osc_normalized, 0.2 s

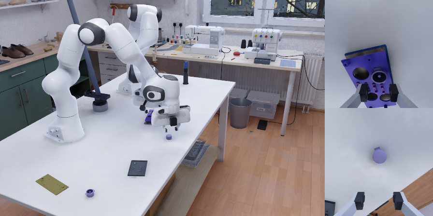R 606 -210 843, 0 0 -100, 76 65 -1, 46. L 381 -19 818, 0 0 -100, -100 -6 0, 34. Camera 1158 -1452 1587, -39 82 -42, 91 42 -2

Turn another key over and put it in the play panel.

[-0.088, 0.122, -0.060, 0.000, 0.000, 0.000, -0.15, 0.046, 0.061, 0.130, 0.000, -0.001, 0.178, 0.16]
